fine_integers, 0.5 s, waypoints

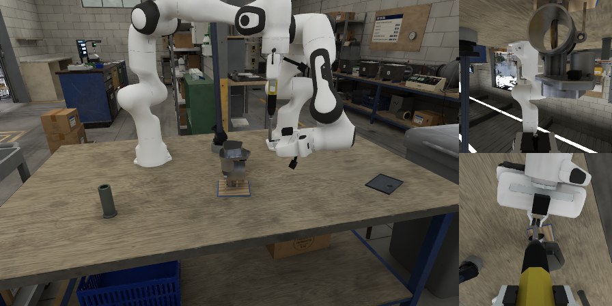R 439 113 1172, 0 0 -100, 90 -43 0, 30. L 444 121 961, -56 -80 -22, 82 -57 0, 4. Camera 1310 -239 1325, -89 20 -40, 22 98 -1
43889,11285,117239,-26494,-16799,-32,3036,44429,12141,96064,18487,9654,-14810,381

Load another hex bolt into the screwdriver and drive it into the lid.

43855,11299,116758,-26517,-16810,-26,0,44284,11965,95943,16392,8574,-16477,592
